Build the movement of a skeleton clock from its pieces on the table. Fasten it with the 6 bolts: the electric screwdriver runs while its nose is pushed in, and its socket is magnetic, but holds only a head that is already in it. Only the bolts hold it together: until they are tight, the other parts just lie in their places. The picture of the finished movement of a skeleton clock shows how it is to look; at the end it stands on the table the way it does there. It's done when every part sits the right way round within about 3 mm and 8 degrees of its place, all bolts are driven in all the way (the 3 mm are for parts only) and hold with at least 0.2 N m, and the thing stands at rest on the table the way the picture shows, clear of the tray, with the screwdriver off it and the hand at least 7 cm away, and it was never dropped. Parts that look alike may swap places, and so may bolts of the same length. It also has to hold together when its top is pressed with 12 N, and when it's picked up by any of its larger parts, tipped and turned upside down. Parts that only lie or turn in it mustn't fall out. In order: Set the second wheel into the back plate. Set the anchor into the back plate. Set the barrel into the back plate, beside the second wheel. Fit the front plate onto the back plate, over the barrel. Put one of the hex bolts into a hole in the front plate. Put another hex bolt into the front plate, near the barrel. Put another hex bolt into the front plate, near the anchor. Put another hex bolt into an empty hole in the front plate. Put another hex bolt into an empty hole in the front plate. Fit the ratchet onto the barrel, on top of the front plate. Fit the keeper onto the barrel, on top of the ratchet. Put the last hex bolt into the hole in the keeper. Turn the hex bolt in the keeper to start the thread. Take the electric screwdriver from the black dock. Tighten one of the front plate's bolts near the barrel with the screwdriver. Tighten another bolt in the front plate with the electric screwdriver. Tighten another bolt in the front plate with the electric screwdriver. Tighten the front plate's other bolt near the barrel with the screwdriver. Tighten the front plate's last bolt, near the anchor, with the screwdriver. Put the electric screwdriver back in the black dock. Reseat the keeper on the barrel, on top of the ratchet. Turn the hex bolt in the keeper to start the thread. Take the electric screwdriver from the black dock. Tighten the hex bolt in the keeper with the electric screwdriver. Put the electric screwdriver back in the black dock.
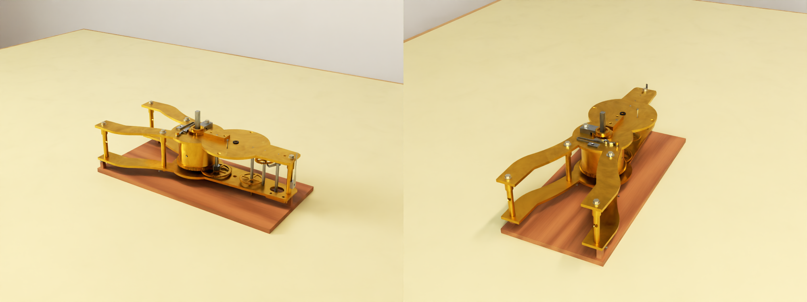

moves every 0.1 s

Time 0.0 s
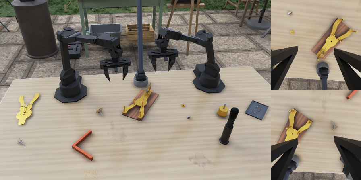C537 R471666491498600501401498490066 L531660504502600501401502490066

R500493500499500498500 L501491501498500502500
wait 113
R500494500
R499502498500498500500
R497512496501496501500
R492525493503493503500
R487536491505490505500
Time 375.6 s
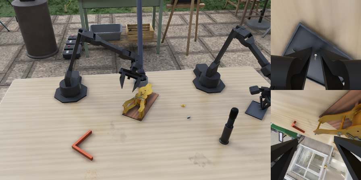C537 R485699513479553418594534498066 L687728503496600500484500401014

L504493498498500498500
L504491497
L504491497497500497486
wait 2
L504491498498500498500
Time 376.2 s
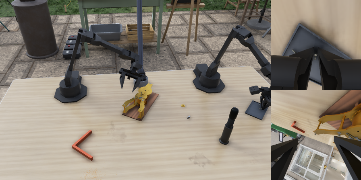C537 R485699513479553418594534498066 L687727503496600500484499401006

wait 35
R505488499499500496500 L505488496
R508480496499500493500 L506482495497500497500
R514472493498500489500 L506475494
R520464489498500485500 L506467492
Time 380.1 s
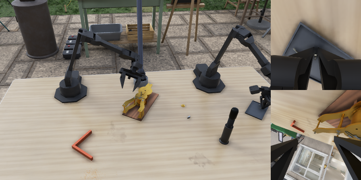C537 R486698513480553418594533498066 L687727503496600500484500401006

R525465485497500482500 L504458489496501497500
R528472482496500481500 L501450484495504498500
R530483480496500480500 L496442476493507499500
R532493480496500480500 L490435467492511500500
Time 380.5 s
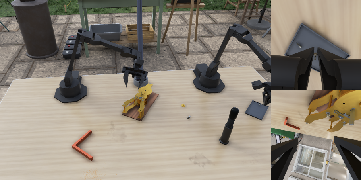C537 R494692509489553416599517498066 L687716501495600499482498402006

R530505481497499482500 L484433460490514501500
R525514483497499485500 L479436455490517502500
R520515487498499488500 L473440451489520503500
R515512490498499491500 L468445450489522504500
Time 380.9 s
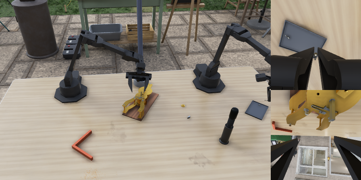C537 R501696505497552415600502498066 L682702491491599493469491405006

R510506493499499494500 L463449449488523505500
L458452451488525506500
L454455453487526506500
R501496497 L450456455487527506500
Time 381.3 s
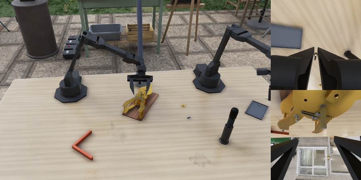C537 R504699503501552414600497499066 L669686475480597485445477420006

L447458457486528506500
L444459459486529506500
L440461462485530506500
L437463466485531506500
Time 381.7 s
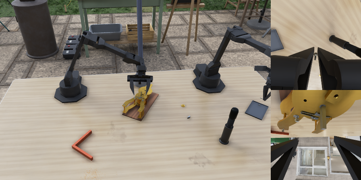C537 R504699503501552414600497499066 L652676462468593481426463444006

L434465469485532507500
L433466473484533507500
L431468476484533508500
L429470479483533508500
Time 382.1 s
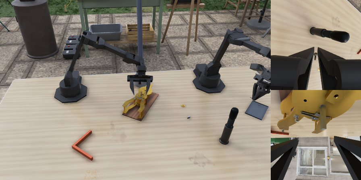C537 R504699503501552414600497499066 L632668454454587482415451479006

L427473483483533508500
L425476487482533509500
L424478491482533510500
L424480494482533511500
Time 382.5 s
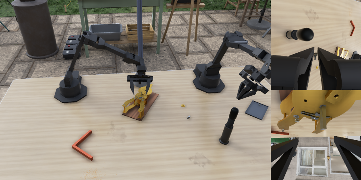C537 R504699503501552414600497499066 L613663449443581486418444513006

L424481498482533511500
L424483501482532512500
L424485504481532513500
L425487507481531514500
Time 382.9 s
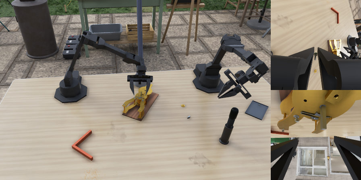C537 R504699503501552414600497499066 L590660448430572496436441550006

L425488510481530515500
L425490512481529515500
L425491516481528516500
L425494519482527517500
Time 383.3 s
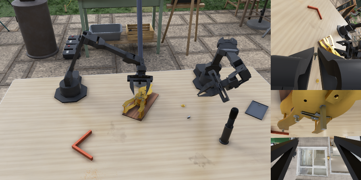C537 R504699503501552414600497499066 L565660452420560510470447579006

L427497522483526518500
L429501525484525519500
L432505527485523519500
L434508528485522520500
